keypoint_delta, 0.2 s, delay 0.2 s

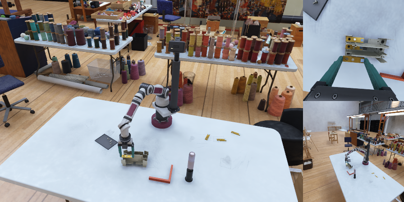R -159 1086 1021, 1 100 1, 100 0 -8, 67. Camera 1174, 0 55 84, 100 0 0

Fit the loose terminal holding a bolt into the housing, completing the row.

R501517501509500498489501500
